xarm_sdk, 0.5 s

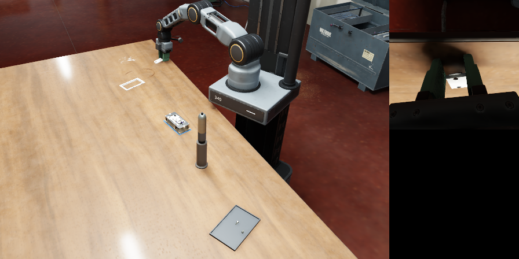R -44 -597 15, 9 -1 -100, 24 97 1, 30. Base. Camera 1279 721 934, -61 -50 -61, -63 77 0
arm.set_servo_cartesian([-43.5, -596.7, 15.4, 179.6, 5.2, 165.9])
arm.set_gripper_position(275)
base.move(0.0, 0.0, 0.0)

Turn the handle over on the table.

arm.set_servo_cartesian([-43.1, -596.7, 11.5, 179.4, -0.5, 165.9])
arm.set_gripper_position(437)
